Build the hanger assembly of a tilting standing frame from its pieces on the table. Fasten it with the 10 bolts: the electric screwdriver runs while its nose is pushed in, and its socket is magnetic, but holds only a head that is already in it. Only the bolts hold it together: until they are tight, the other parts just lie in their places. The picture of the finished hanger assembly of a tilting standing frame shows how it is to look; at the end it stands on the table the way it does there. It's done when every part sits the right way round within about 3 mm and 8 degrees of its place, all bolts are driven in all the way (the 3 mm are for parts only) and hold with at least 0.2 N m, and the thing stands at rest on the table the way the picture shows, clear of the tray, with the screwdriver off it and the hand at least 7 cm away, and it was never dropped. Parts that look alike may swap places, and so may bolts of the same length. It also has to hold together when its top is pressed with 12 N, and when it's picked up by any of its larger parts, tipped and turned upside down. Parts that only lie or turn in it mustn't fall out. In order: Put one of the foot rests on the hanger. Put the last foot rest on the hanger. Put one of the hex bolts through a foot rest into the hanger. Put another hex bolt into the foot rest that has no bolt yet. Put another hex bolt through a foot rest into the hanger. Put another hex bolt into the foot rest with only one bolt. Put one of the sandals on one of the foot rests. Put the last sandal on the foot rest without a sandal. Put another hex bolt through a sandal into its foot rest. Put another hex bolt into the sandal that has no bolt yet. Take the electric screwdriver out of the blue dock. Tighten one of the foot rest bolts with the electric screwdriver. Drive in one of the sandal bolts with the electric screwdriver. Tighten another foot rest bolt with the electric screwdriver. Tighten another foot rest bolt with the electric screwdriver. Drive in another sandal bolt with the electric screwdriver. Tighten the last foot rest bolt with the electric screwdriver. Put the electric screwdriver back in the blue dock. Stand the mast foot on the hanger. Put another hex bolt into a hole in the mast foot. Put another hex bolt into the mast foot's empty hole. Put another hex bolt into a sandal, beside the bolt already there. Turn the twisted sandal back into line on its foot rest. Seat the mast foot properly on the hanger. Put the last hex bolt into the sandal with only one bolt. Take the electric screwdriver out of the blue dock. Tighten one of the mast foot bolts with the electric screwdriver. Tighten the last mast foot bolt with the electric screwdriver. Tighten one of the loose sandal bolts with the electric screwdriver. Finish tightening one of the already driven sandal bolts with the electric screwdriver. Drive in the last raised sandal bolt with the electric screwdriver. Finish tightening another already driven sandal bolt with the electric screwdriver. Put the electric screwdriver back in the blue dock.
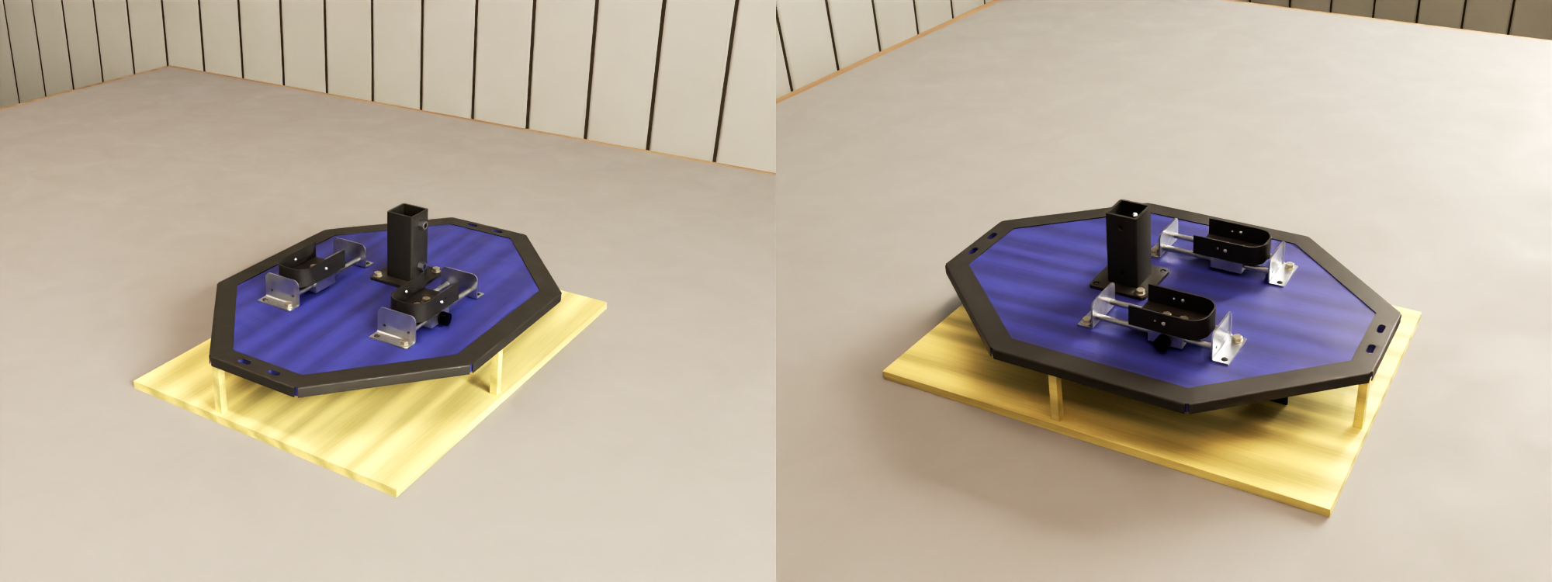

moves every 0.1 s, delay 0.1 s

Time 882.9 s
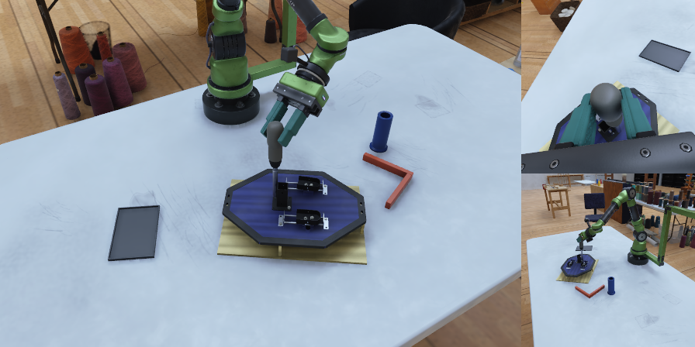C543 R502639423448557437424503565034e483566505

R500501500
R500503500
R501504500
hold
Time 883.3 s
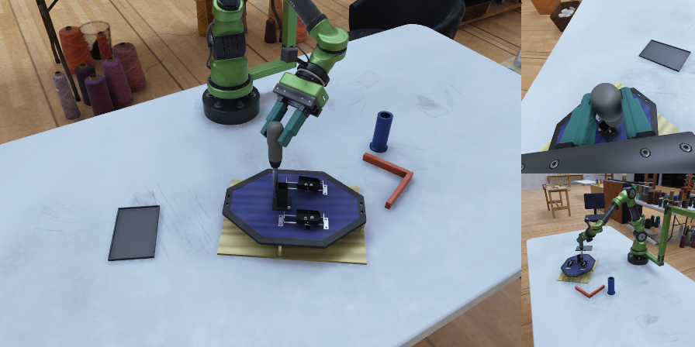C543 R502640423448557437424503565034e483566505

R500503500
R500504500
hold
hold
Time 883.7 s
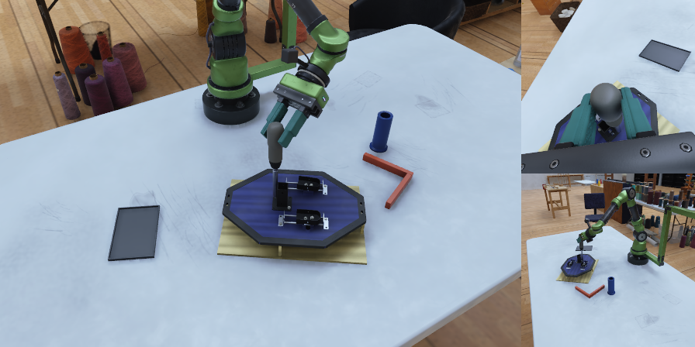C543 R502640423447557437424503565034e484566504

R500504500
hold
hold
hold
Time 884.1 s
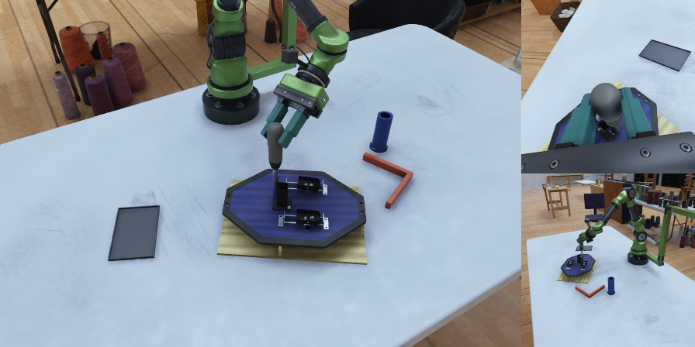C543 R502640423447557436424503565034e484566504

R500504500
hold
hold
R500504500
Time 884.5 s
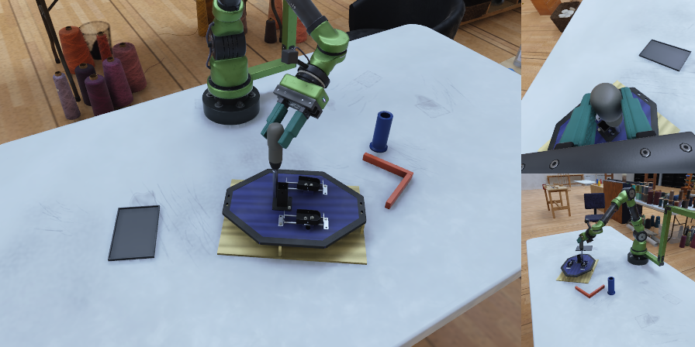C543 R502640423447557436424503565034e484566504

hold
hold
R500504500
hold
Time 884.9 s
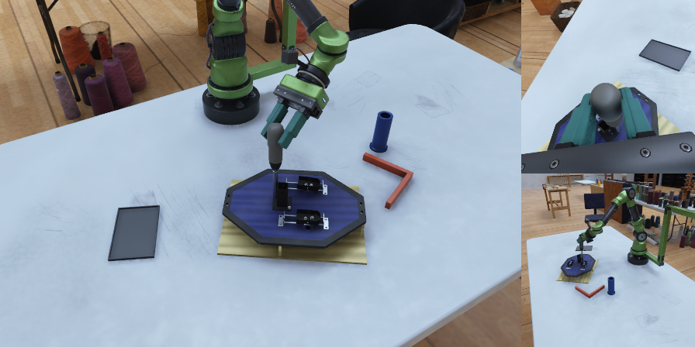C543 R502641423447557436424503565034e484566504

hold
R500504500
hold
hold
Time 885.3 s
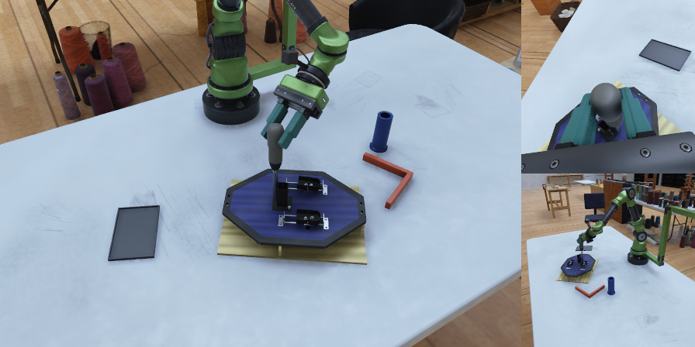C543 R502641423447556436424503565034e484566504

R500504500
hold
hold
hold
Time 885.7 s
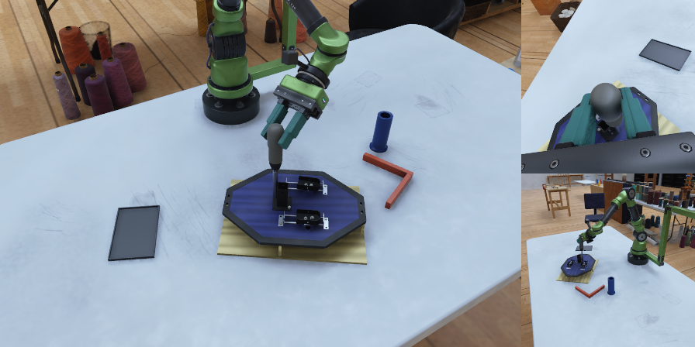C543 R502641423447556436424503565034e484566504

R500504500
hold
hold
hold
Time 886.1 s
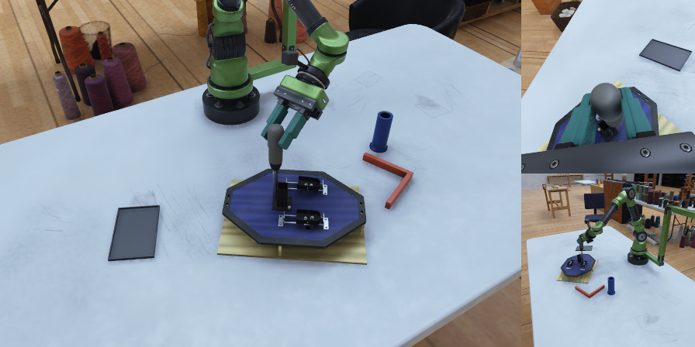C543 R502641423448556436424502564034e484566504

R500504500
hold
hold
hold
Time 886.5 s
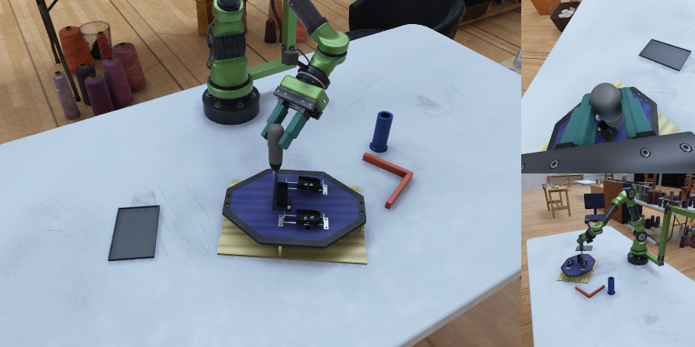C543 R502641423447556436424503565034e484566504

hold
hold
hold
Re517498514
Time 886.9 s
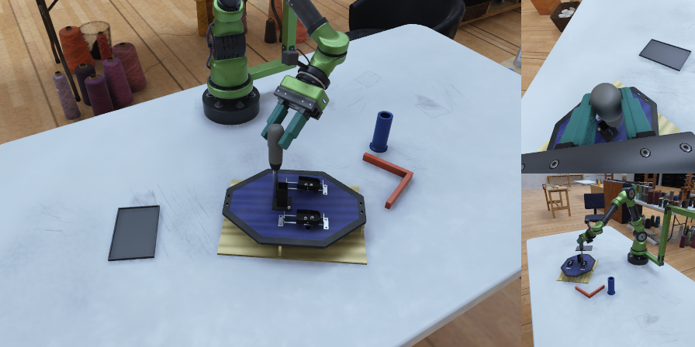C543 R502641423447556436424503565034e484566504

hold
hold
hold
hold
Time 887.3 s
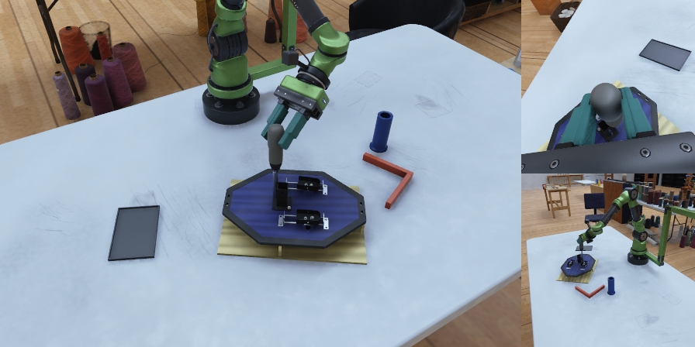C543 R502641423447556436424502565034e488566508

hold
hold
hold
hold
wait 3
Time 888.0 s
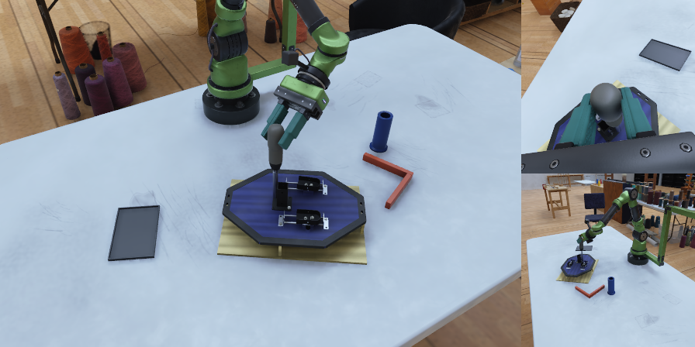C543 R502641423447556436424503565034e488566508

hold
hold
hold
hold
hold
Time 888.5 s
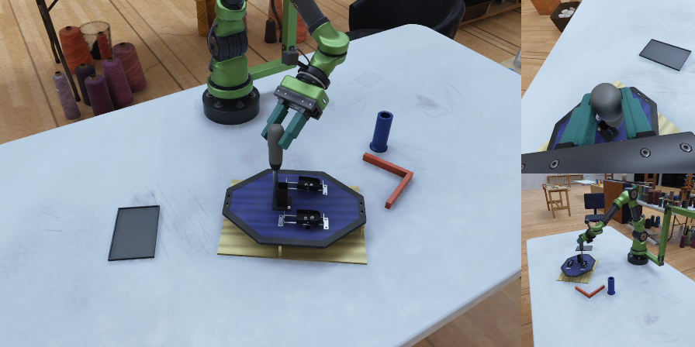C543 R502641423447556436424503565034e488566508

hold
hold
hold
hold
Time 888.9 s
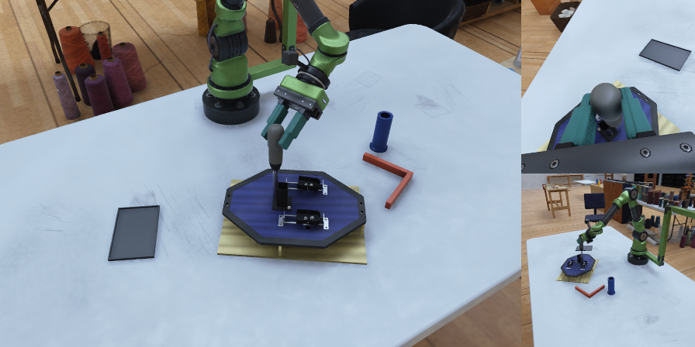C543 R502641423447556436424503565034e488566508

hold
hold
hold
hold
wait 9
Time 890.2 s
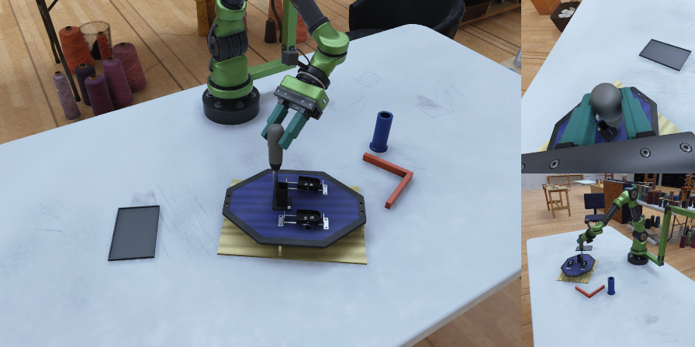C543 R502641423447556436424503565034e488566508

hold
hold
hold
hold
hold
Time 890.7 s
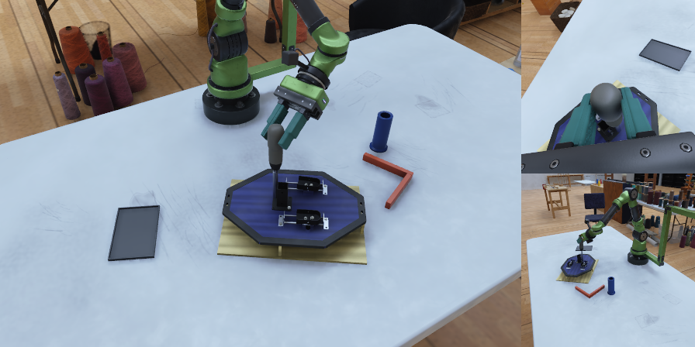C543 R502641423447556436424503565034e488566508

hold
hold
hold
hold
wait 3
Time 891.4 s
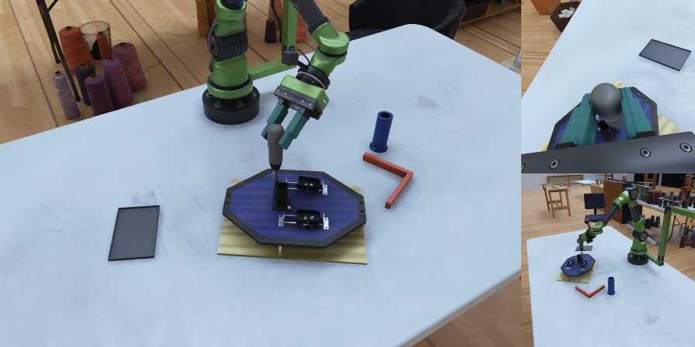C543 R502641423447556436424503565034e488566508

hold
hold
hold
hold
hold
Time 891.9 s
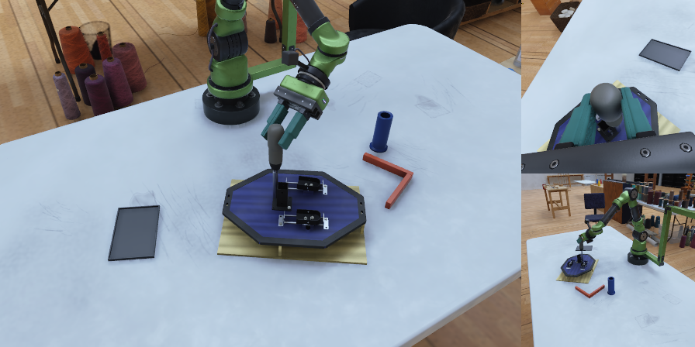C543 R502641423447556436424503565034e488566508

hold
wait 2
R500503500
R500494500
R500483500
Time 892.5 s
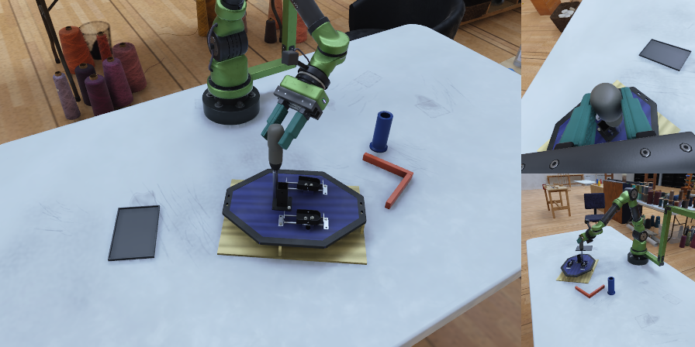C543 R502641423447556436424503565034e488566508

R500474501
R501467502
R501465501
R501466499
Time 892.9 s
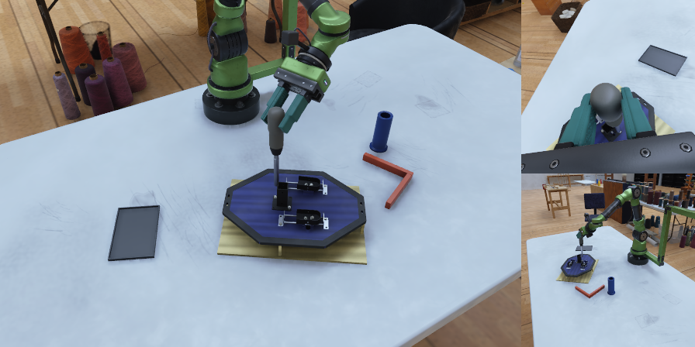C543 R502630424448558437424503565034e485564512

R503466494
R508468488501500501500
R517482479502500502500
R523499472502500503500
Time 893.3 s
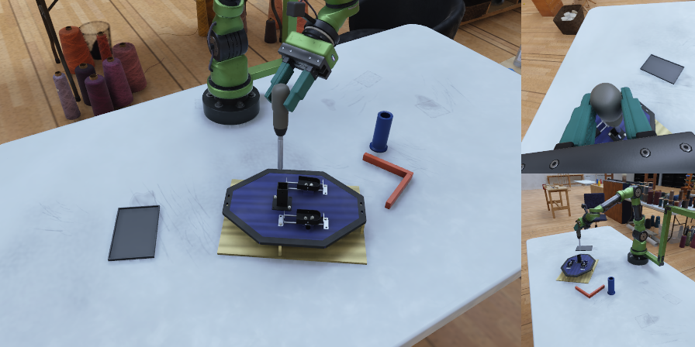C543 R505616421448558438424502565034e484564514

R519517476502500503500
R510528486
R504532494
R501532499
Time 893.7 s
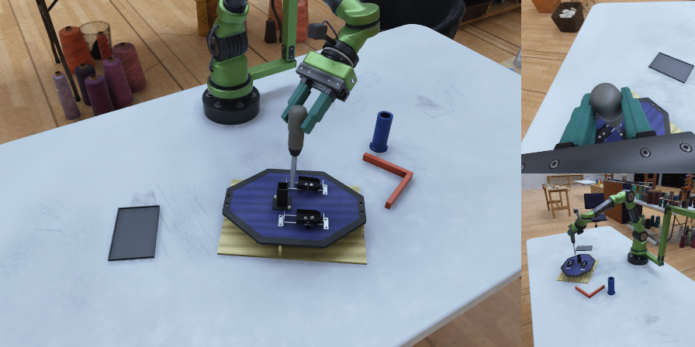C543 R512624412446558439424498565034e492568503

R500528501
R501523501
R501513501
hold
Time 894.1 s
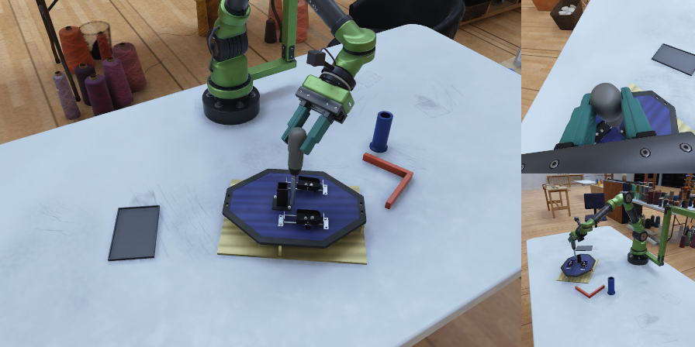C543 R512636412446558439424498565034e494570499

hold
R500499500
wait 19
R499500500
R498502501
R497504501
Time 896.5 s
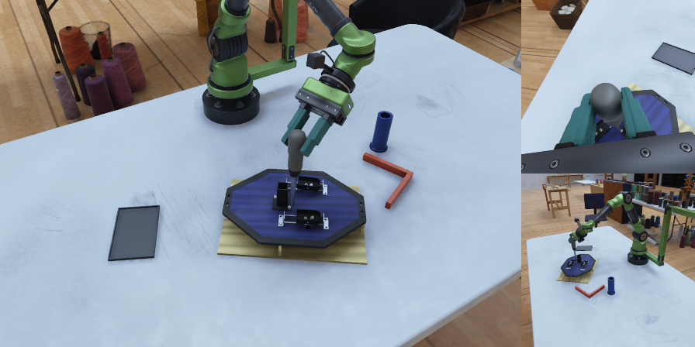C543 R512636412446558439424498565034e495571499

R498504500
R499504500
R500504501
R499503500
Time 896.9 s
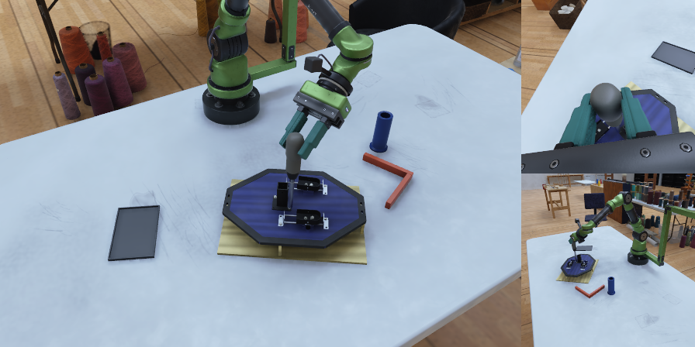C543 R511638412446558439424498565034e495571499

R499502499
hold
R501501500
hold
